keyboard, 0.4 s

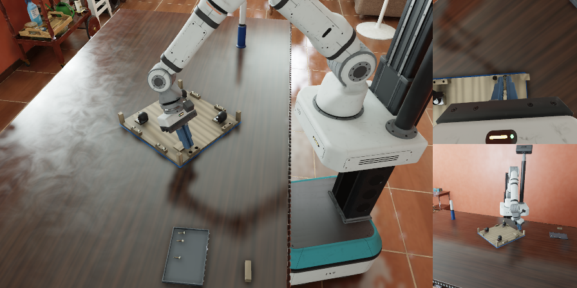R -87 722 775, 29 93 -23, -66 3 -75, 6. Base. Camera 776, 0 68 73, 100 0 0

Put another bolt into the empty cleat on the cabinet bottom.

> a1 f9 x2
